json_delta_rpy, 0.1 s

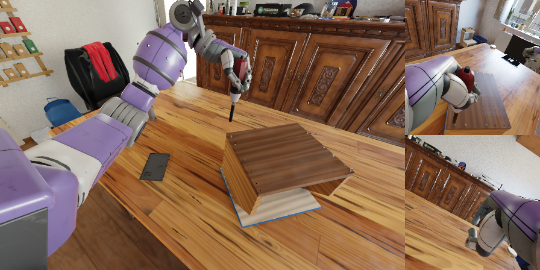R 539 -350 303, 51 13 -85, 86 0 51, 1, tips 18 35 107, 18 59 108, 6 43 74, -10 40 66. L 537 193 392, -38 -61 -70, -87 50 4, 0, tips 15 -42 122, 23 -48 124, 6 -46 122, -10 -44 55. Base. Head 35 40. Camera 155 50 565, 62 44 -65, 58 -81 0

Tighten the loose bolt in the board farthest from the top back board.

{"right": {"grip": 0.02}, "left": {"index": {"index_x": -0.8, "index_y": 1.5, "index_z": -0.4}}}
